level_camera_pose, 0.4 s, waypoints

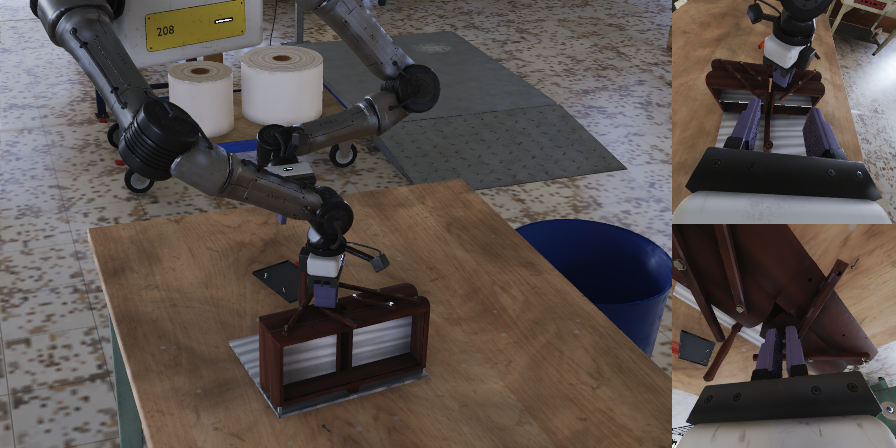R 4 996 1614, 0 100 0, -17 0 -99, 9. L -50 901 1770, 31 36 -88, -94 0 -34, 54. Base. Camera 1174, 1 46 89, 100 -2 0
R501749654500600500483500401009 L488725693531536412406500466054 B500500500

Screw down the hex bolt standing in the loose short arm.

R501749653500600500520500402000 L488725693530536412405500467054
